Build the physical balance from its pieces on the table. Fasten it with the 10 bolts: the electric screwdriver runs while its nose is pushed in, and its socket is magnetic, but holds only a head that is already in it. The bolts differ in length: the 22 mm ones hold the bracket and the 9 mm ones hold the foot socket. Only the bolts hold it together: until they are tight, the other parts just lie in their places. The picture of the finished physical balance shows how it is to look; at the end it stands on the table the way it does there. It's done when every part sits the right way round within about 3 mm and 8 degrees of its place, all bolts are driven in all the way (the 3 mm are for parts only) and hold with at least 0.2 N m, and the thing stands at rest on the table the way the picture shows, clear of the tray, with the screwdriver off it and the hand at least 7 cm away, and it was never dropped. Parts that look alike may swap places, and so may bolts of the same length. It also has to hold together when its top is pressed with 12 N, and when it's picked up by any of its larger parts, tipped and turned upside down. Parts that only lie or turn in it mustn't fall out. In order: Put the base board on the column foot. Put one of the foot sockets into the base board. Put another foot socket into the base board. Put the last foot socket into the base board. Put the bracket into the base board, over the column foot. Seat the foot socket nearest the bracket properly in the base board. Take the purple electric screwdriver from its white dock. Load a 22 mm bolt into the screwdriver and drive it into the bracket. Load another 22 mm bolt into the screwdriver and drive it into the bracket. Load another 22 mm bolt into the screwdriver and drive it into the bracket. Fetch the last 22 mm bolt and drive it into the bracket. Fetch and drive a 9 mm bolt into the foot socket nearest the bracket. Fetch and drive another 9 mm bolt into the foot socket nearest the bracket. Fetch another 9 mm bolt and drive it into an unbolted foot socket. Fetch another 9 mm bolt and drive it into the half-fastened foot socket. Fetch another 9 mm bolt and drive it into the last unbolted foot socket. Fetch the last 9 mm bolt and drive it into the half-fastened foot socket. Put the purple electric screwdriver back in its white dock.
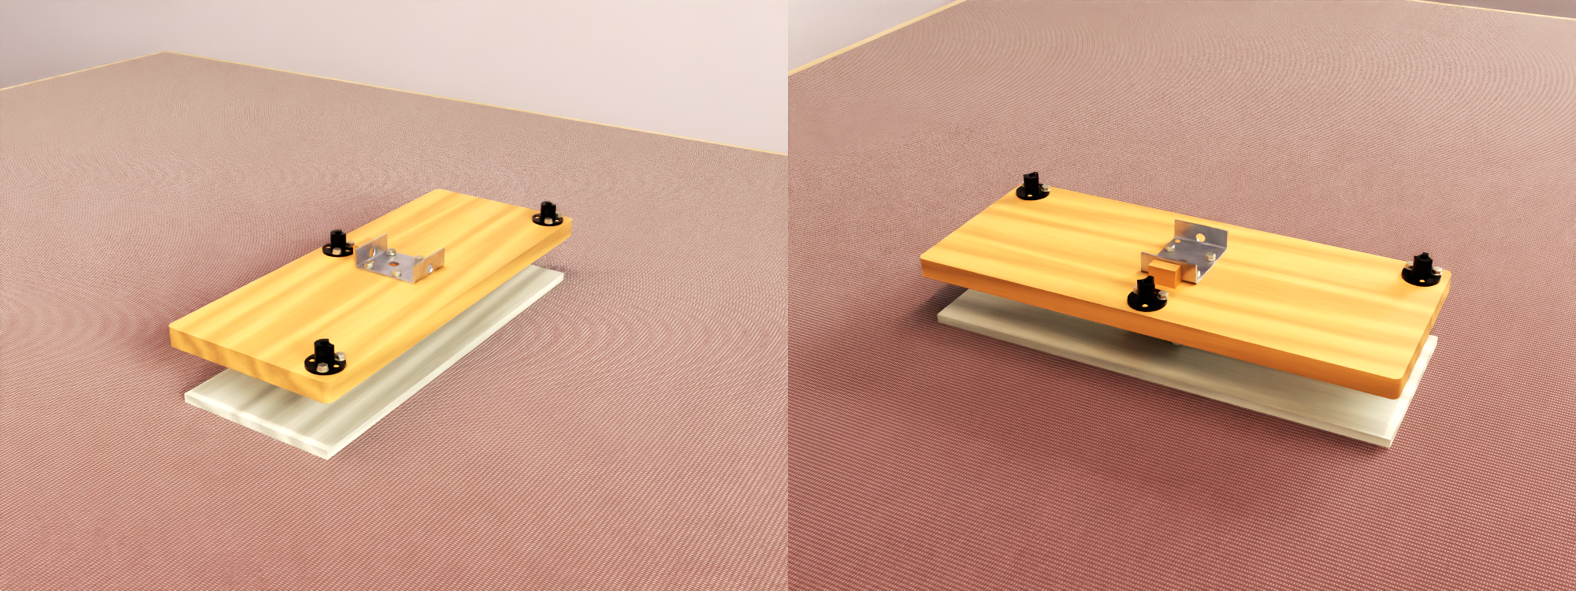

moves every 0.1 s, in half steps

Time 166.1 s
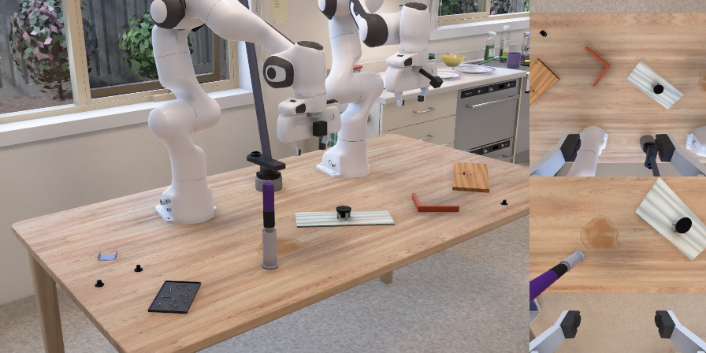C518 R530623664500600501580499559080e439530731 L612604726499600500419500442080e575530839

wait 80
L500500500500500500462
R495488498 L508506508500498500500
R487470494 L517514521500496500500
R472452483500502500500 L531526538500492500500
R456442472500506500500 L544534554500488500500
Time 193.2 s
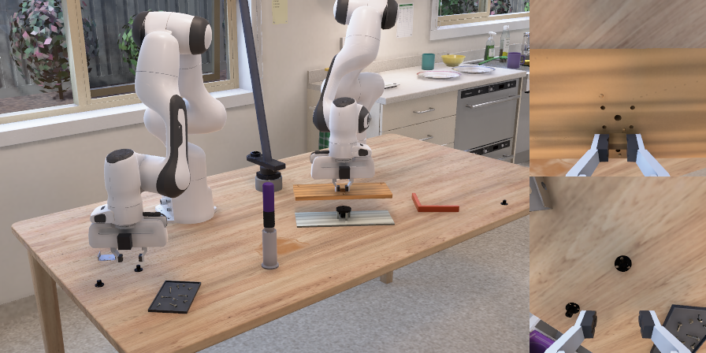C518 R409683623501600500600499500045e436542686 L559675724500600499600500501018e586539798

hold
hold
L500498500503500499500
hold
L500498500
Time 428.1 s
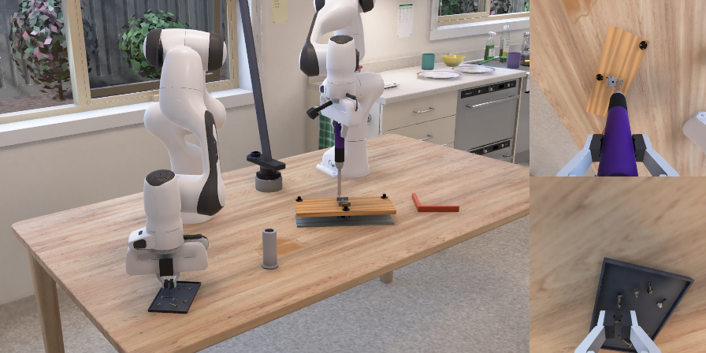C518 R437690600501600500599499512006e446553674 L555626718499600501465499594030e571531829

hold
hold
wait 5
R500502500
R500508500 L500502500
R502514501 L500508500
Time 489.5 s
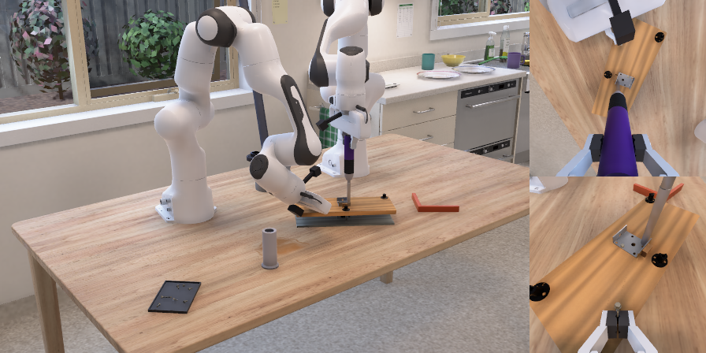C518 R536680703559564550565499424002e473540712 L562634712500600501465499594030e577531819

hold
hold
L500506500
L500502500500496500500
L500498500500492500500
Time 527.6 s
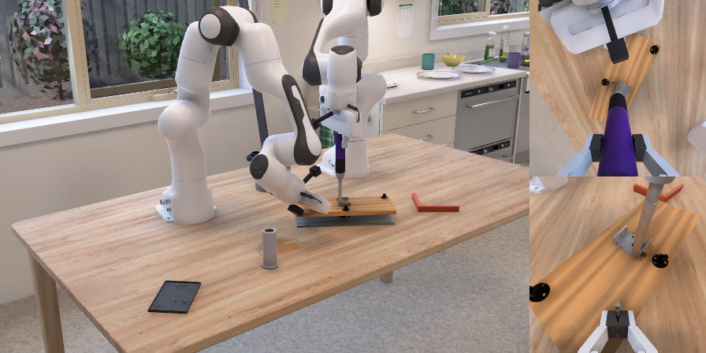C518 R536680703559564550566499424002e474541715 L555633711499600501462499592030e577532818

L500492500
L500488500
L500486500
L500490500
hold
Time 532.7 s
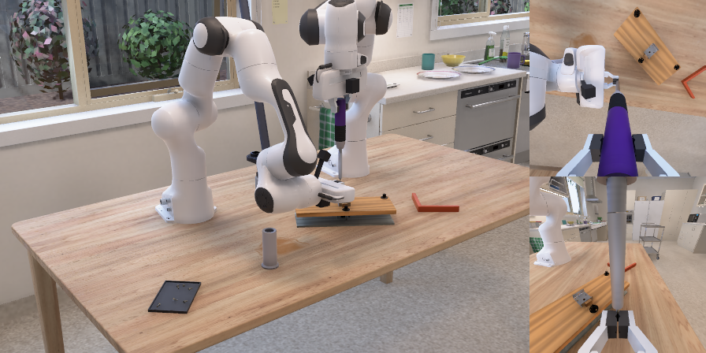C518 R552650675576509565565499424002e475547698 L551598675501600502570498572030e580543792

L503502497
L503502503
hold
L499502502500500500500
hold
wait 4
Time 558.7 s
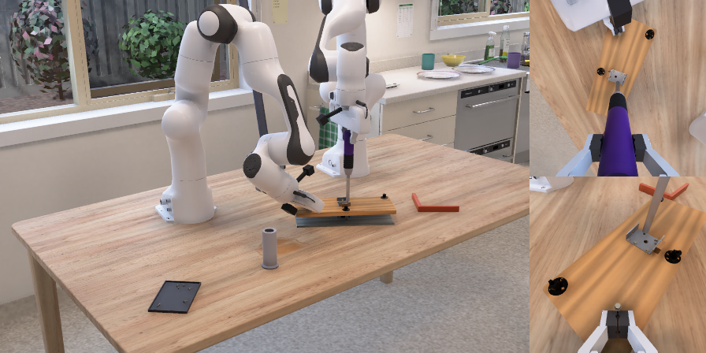C518 R531680706559564550566499425002e473539718 L563631717498600501465499594030e576530826

L503508499
L502508501
L500508500
L500510500
hold
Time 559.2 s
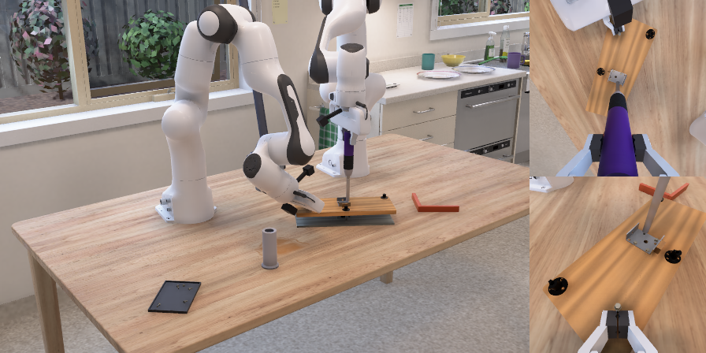C518 R531680706559564550566499425002e473539718 L563632717498600501465498594030e576530825

hold
L499508502
hold
hold
hold
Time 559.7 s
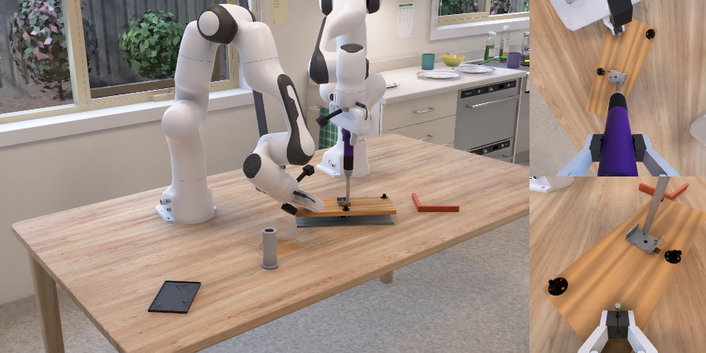C518 R531680706559564550566499425002e473539718 L562633717499600501465498594030e576530825

hold
hold
hold
hold
L500508500
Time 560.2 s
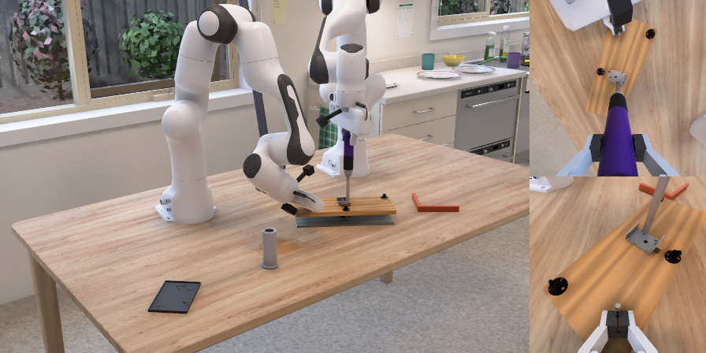C518 R531680706559564550566499425002e473539718 L562633717499600501465498594030e576530825

hold
hold
L499508502
hold
hold
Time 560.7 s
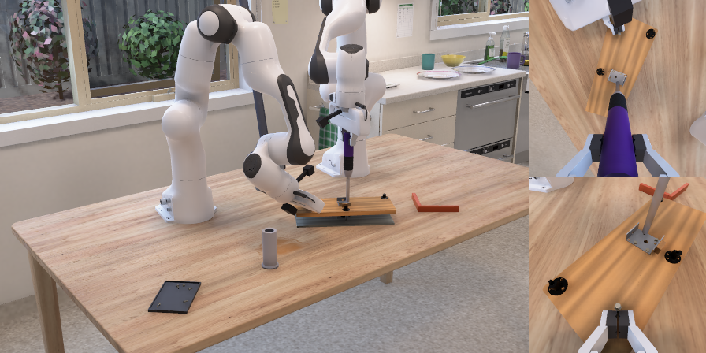C518 R531680706559564550566499425002e473539718 L562633717499600501465499594030e576530825

hold
hold
hold
hold
L500508500
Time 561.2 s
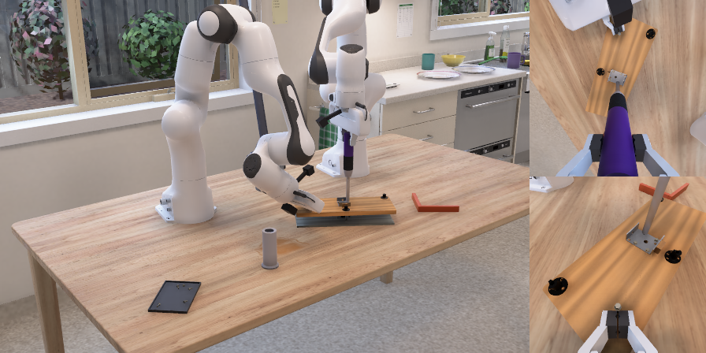C518 R531680706559564550566499425002e473539718 L562633717499600501465499594030e576530825

hold
hold
hold
hold
hold
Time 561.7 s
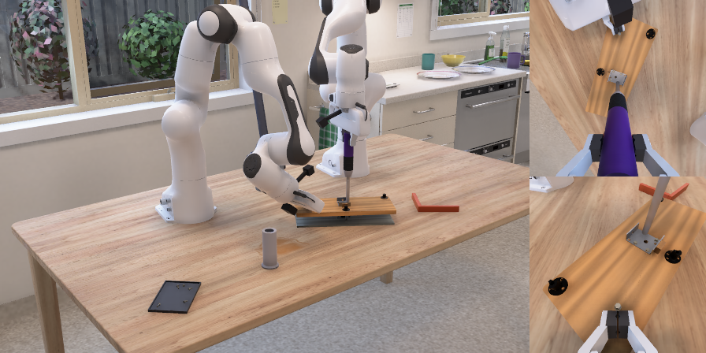C518 R531680706559564550566499425002e473539718 L562633717499600501465498594030e576531825

L501508503
hold
hold
L500508500
hold
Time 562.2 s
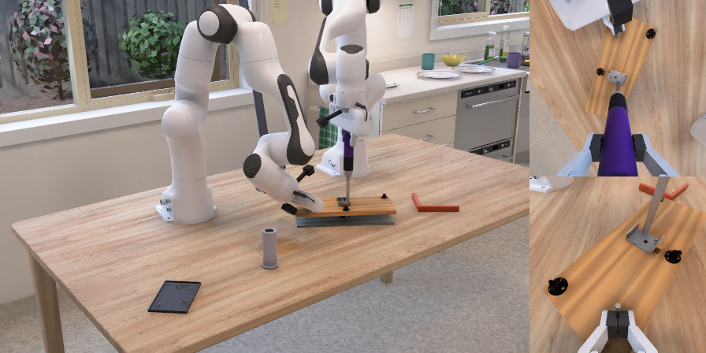C518 R531680706559564550566499425002e473539718 L562633717499600501465499594030e576530825

hold
hold
hold
hold
L502508501
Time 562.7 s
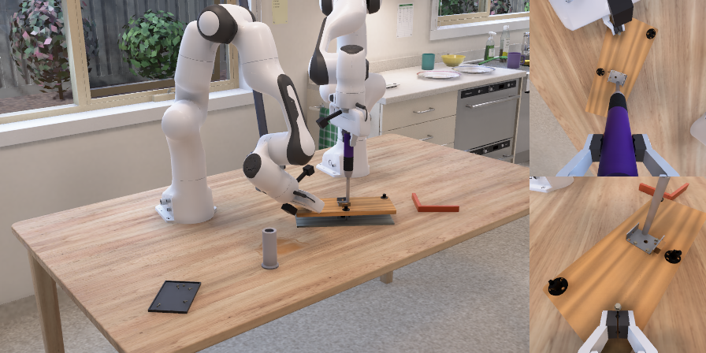C518 R531680706559564550566499425002e473539718 L562633717499600501465498594030e576531825

hold
hold
hold
hold
L500508500
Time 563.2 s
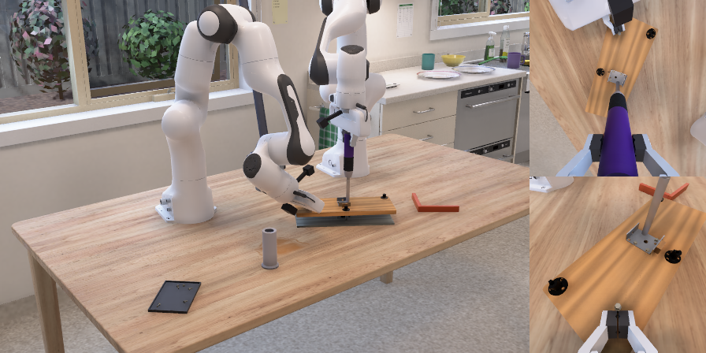C518 R531680706559564550566499425002e473539718 L563634717498600501465498594030e576531825

hold
hold
L501508503
hold
hold
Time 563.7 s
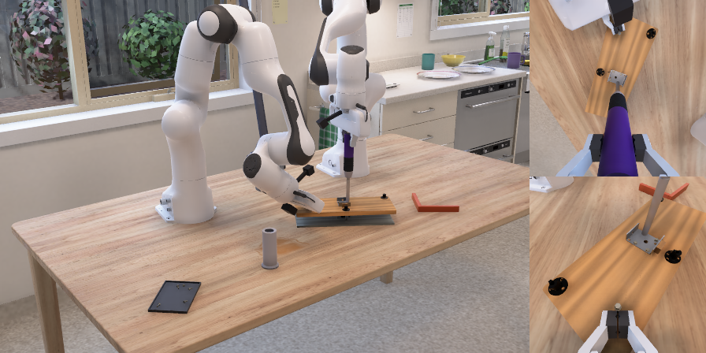C518 R531680706559564550566499425002e473539718 L563634717498600501465498594030e576531825

hold
hold
L500508500
hold
hold
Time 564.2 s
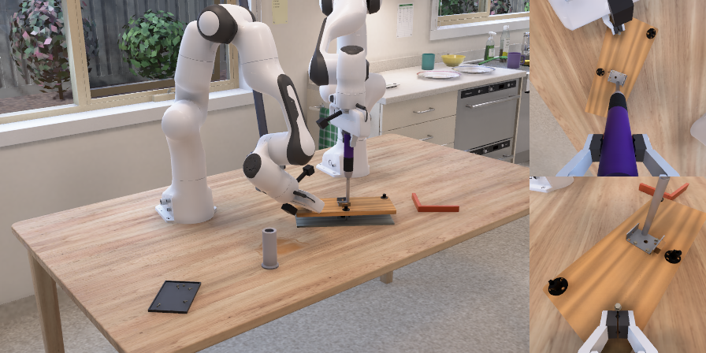C518 R531680706559564550566499425002e473539718 L563634717499600501465498594030e576531824

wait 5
L500506500498498499500
L500502500498494499500
L500496500498494499500
L500494500498496499500
L500494500
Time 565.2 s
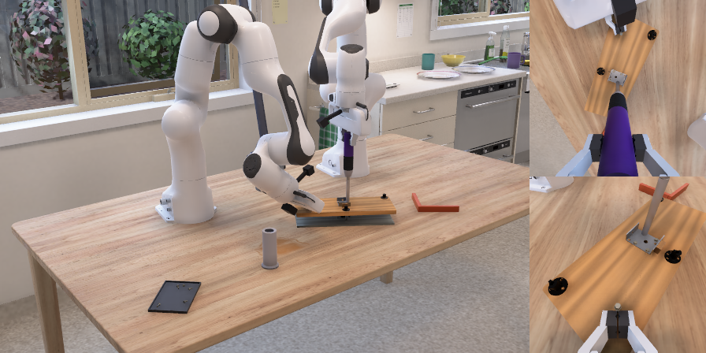C518 R531680706559564550566499425002e473539718 L562633717499600501462498592030e576530825

L500492500
L500490500
L501486498
hold
hold
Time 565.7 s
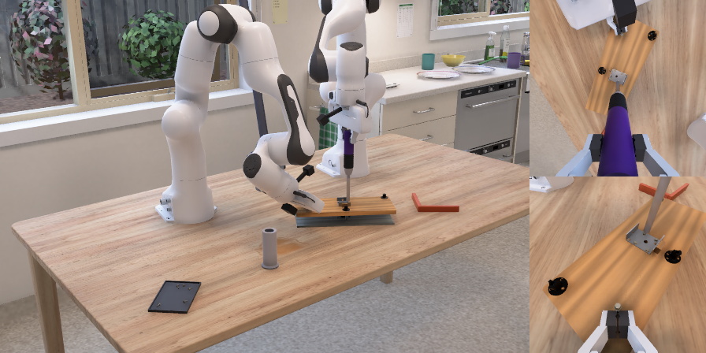C518 R531680706559564550566499425002e473539718 L563631717499600500462499592030e576530826

L500498500
hold
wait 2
R497496497 L500488500
R491482491 L500470500
R489460480502500496500 L498446490500510500500
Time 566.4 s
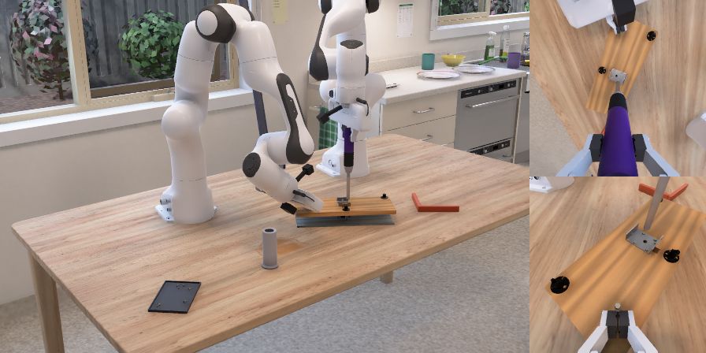C518 R530678705559564550566499424002e471538718 L563629717499600501462499592030e576530827

R491442470508500492500 L494426473500530500500
R506434457512500488500 L488418453500548500500
R528436447517498481500 L485424436500556500500
R546444440519498476500 L482434426500560500500
R554452438522500475500 L482440422500562500500
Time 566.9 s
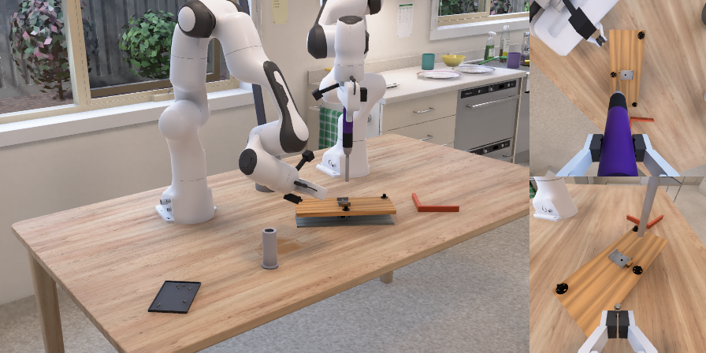C518 R534663693566550556566499425002e462536714 L560610705499600502503498600030e577531821

R556456437522500475500 L478440420500562500500
R558458434522500475500 L477440420500562500500
R555464441519502476500 L477440420499560502500
R545472452518502479500 L478444420497556501500
R535480465514500484500e535526480 L481456430497548501500
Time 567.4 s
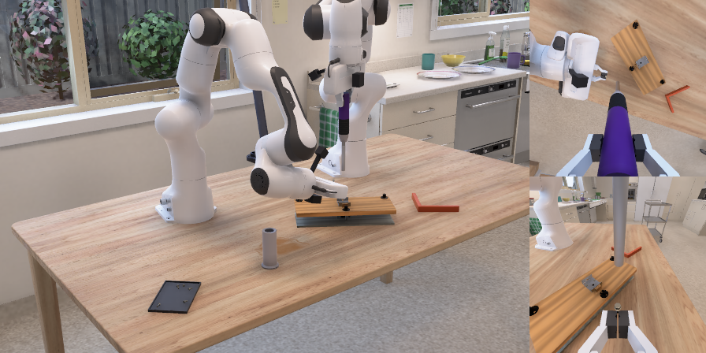C518 R548652678573526563566499424002e472542705 L554594684500600502557498582030e580538800

R525486474509500489500 L482476446499534502500
R515492487 L489498465499518502500
R506496492503502497500 L494514484
R503498499 L497514497
hold
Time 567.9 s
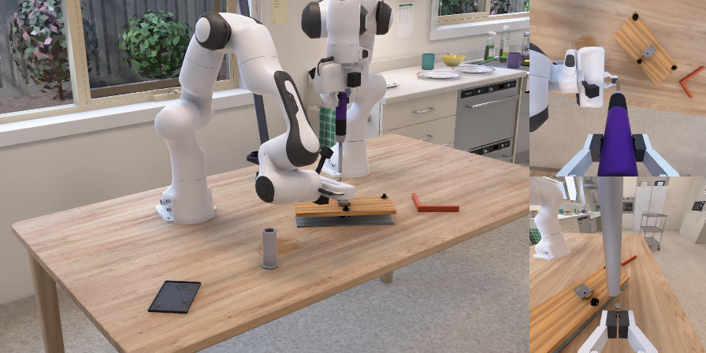C518 R552650674574519564565499424002e476545703 L551594676500600502570499571030e580543792

hold
hold
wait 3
L501500498
L501506498
L501514498
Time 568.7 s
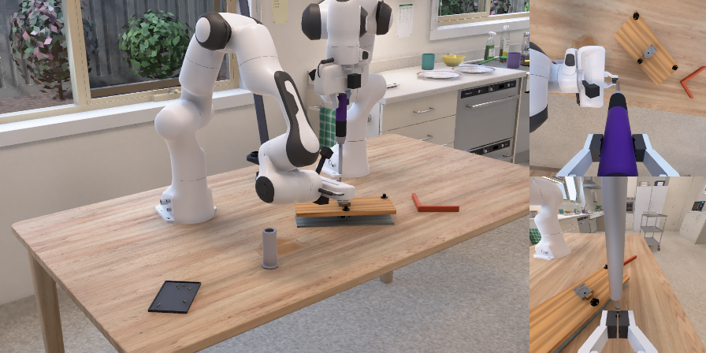C518 R552650674574519564565499424002e476545704 L551595675500600502570499572030e580543792

L501516498
L501514498
L501510498
L501506498
L502502496
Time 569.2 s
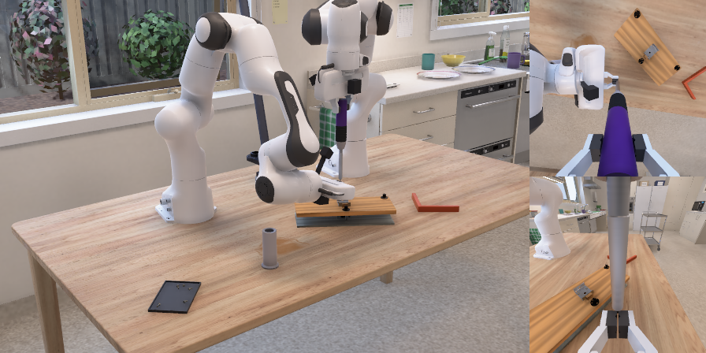C518 R552650674574519564565499424002e476545704 L551598675499600502570499572030e580543791

L503500497
L501500503
R500498500 L499498508
L495498502
L494500493
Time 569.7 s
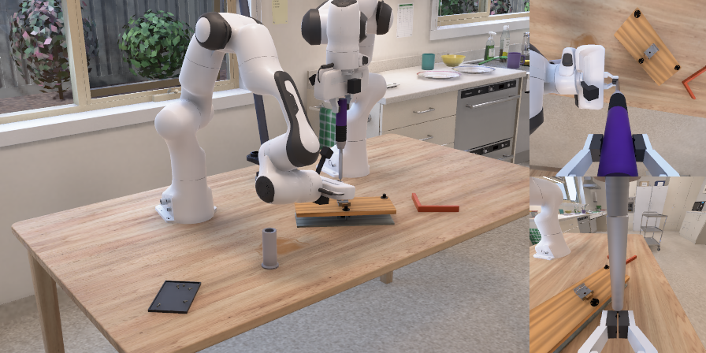C518 R552650674574519564565499424002e476545704 L551598675500600502570499572030e580542792

L501502494
L507500499
L503500503
L496500505
L494500499
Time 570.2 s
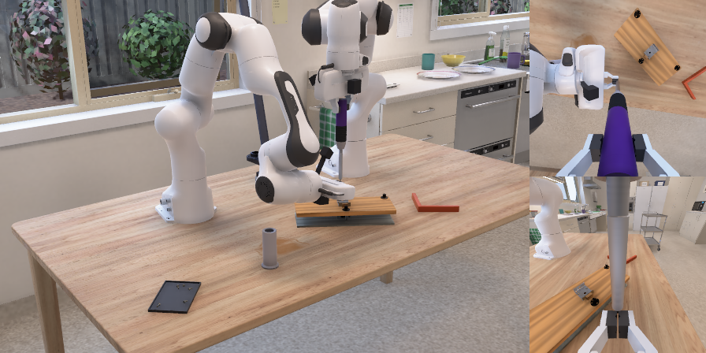C518 R552650674574519564565499424002e476545703 L551598675500600501570499572030e580543791

L499502493
L502502495
L504500502
hold
L499500502
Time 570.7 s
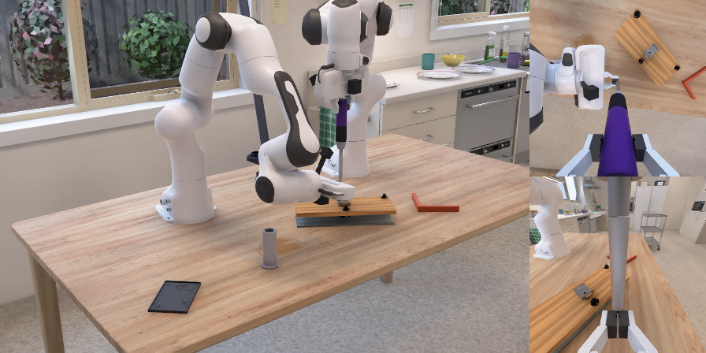C518 R552650674574519564565499424002e476545703 L551598675499600502570499572030e580543791

hold
hold
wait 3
L502500501500498500500
L502500501500462500500
L500500500500418500500
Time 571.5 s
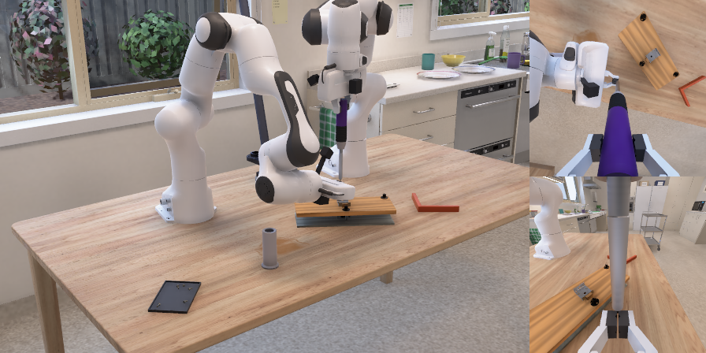C518 R552650674574519564565499424002e476545704 L552598675499600502554499584030e580543791

L498500499501394498500
L498498499501390498500
L500498500500390500500
L501498498500390500500
L498498499501392498500
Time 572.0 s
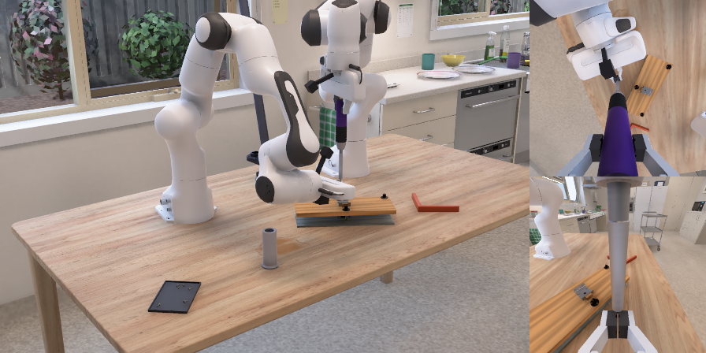C518 R552650674574519564565499424002e476545703 L551598674499600501455499589030e578542792

L498498499501394498500
L500498500500428500500
L503500499500472500500
hold
L500500500500500500500
hold
